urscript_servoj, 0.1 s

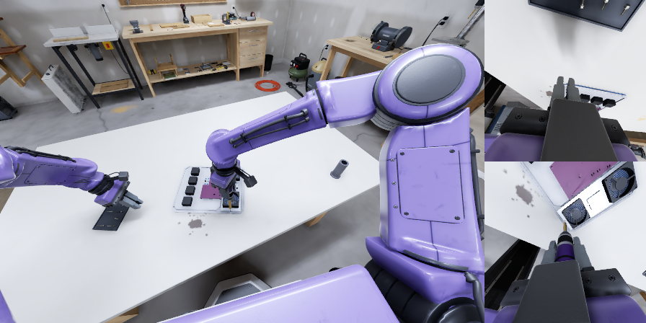R joints 135 14 49 110 -32 -67 35, 418 -36 172, 0 0 -100, 78 -63 0, 32. L joints 131 16 -10 91 38 -64 61, 493 313 79, -13 -39 -91, 97 -24 -3, 9. Torso joints 701. Base. Camera 126 -17 654, 64 -15 -75, -22 -97 0
servoj([2.3635, 0.2455, 0.8597, 1.9245, -0.5628, -1.1678, 0.6073]) # right
rq_move(168) # right
servoj([2.2811, 0.2749, -0.1789, 1.5883, 0.6679, -1.1146, 1.0623]) # left
rq_move(231) # left
set_torso([0.701])
set_base([0.000, 0.000, 0.0000])

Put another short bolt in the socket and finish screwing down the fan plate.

servoj([2.3651, 0.2470, 0.8609, 1.9257, -0.5627, -1.1679, 0.6067]) # right
rq_move(255) # right
servoj([2.2513, 0.1854, -0.2480, 1.5242, 0.6068, -1.0275, 1.0844]) # left
rq_move(230) # left
set_base([0.000, 0.000, -0.0001])
